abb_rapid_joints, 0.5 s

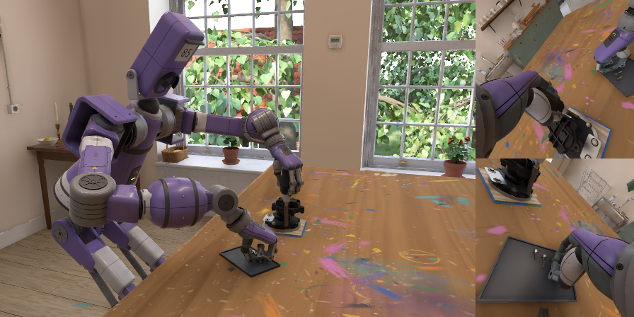R joints 91 58 -71 103 64 -48 12, 554 -191 758, 1 0 -100, 82 57 1, 0, tips 18 40 105, 20 54 107, 7 45 63, -10 44 55. L joints 111 31 -72 103 57 -77 39, 574 20 902, 3 5 -100, -86 50 0, 21, tips 15 -29 124, 24 -66 125, 5 -63 124, -10 -43 56. Torso joints 318. Base. Camera 816 -1068 1256, -34 91 -22, 94 34 -1
T_ROB_R: MoveAbsJ [90.9,57.6,-71.3,103.1,64.3,-48.1,11.6], vmax, fine, tool0;
T_ROB_R: g_MoveTo 0.0;
T_ROB_R: Set_thumb [18.2,39.5,105.4];
T_ROB_R: Set_index [19.7,54.1,106.6];
T_ROB_R: Set_middle [6.7,44.8,62.7];
T_ROB_R: Set_ring [-10.1,43.7,55.3];
T_ROB_L: MoveAbsJ [111.5,30.9,-72.0,103.3,56.7,-76.7,38.6], vmax, fine, tool0;
T_ROB_L: g_MoveTo 20.7;
T_ROB_L: Set_thumb [14.6,-28.9,123.8];
T_ROB_L: Set_index [23.9,-66.3,125.1];
T_ROB_L: Set_middle [5.1,-63.0,124.0];
T_ROB_L: Set_ring [-10.3,-42.9,55.6];
Set_torso [318.1];
Set_base [0.0,0.0,0.0];

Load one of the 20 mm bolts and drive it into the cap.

T_ROB_R: MoveAbsJ [90.8,57.6,-71.4,103.1,64.2,-48.1,11.6], vmax, fine, tool0;
T_ROB_R: Set_thumb [19.0,42.8,104.4];
T_ROB_R: Set_index [20.1,49.7,104.2];
T_ROB_R: Set_middle [6.7,44.3,63.1];
T_ROB_R: Set_ring [-10.1,43.0,55.6];
T_ROB_L: MoveAbsJ [111.9,30.8,-71.6,103.1,57.3,-77.0,38.3], vmax, fine, tool0;
T_ROB_L: g_MoveTo 5.6;
T_ROB_L: Set_thumb [18.7,-61.4,110.2];
T_ROB_L: Set_index [21.1,-48.5,119.0];
T_ROB_L: Set_middle [5.3,-50.1,118.1];
T_ROB_L: Set_ring [-10.3,-42.6,55.8];
Set_base [-0.1,-0.1,0.0];
